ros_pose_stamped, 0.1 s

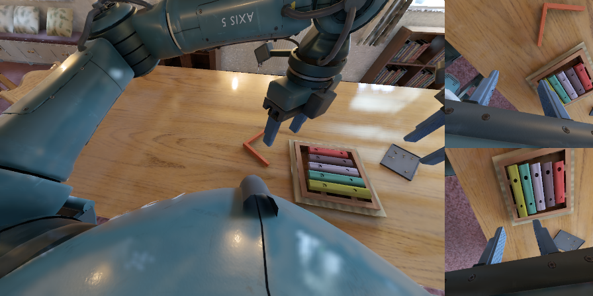R 344 -340 260, 0 0 -100, 100 -1 0, 46. L 339 -74 256, 0 -1 -100, 64 -77 1, 66. Base. Camera 102 13 489, 59 11 -80, 18 -98 0
right_pose: {position: {x: 0.3444, y: -0.3401, z: 0.2603}, orientation: {x: 0.710, y: 0.704, z: -0.002, w: 0.001}}
right_gripper: {position: 0.0458}
left_pose: {position: {x: 0.3394, y: -0.0744, z: 0.2563}, orientation: {x: 0.940, y: 0.343, z: -0.001, w: 0.003}}
left_gripper: {position: 0.0658}
base: {forward: 0.0000, left: 0.0000, turn_left: 0.000}

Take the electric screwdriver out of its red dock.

right_pose: {position: {x: 0.3446, y: -0.3403, z: 0.2601}, orientation: {x: 0.711, y: 0.704, z: -0.001, w: 0.000}}
left_pose: {position: {x: 0.3395, y: -0.0745, z: 0.2561}, orientation: {x: 0.940, y: 0.342, z: -0.001, w: 0.003}}
base: {forward: -0.0025, left: -0.0230, turn_left: 0.000}
